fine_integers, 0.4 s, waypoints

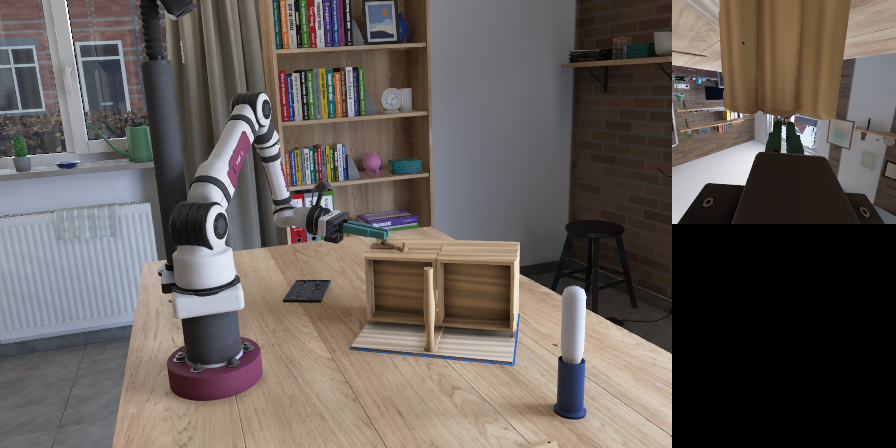R 386 152 193, 74 -66 -14, 67 74 5, 6. Camera -18 -1036 523, 24 94 -23, 96 -26 -6
38602,15161,19257,6544,16064,-5039,608

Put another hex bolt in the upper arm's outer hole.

38665,15331,19060,6557,16123,-5029,9
